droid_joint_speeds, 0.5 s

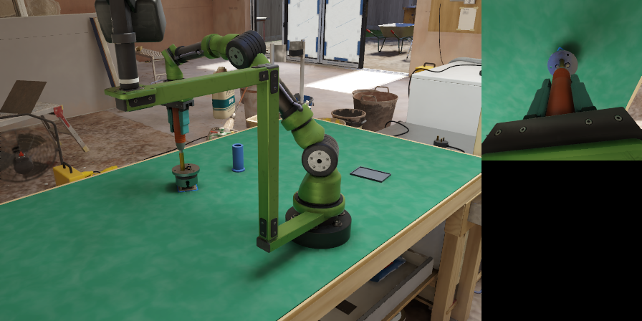R joints -34 33 -35 76 -9 92 49, 473 92 205, 0 0 -100, 98 22 0, 33. Camera -605 806 596, 69 -62 -37, -67 -74 -3

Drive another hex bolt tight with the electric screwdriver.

[0.00, 0.00, 0.00, 0.01, 0.01, -0.02, 0.01, 1.00]
